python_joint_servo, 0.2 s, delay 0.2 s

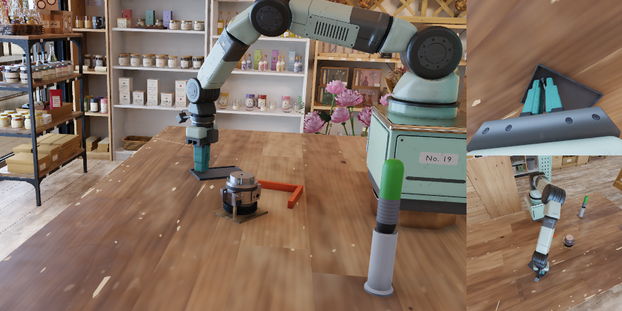R joints 2 72 -28 75 -139 -43 -19, 549 -210 22, 0 0 -100, -42 -91 0, 12. Camera 312 1167 430, 10 -96 -26, -99 -11 3
arm.servo_j([0.035, 1.256, -0.491, 1.307, -2.429, -0.750, -0.333])
arm.gripper.move(0.012)

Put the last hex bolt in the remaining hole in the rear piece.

arm.servo_j([0.039, 1.270, -0.486, 1.294, -2.429, -0.748, -0.342])
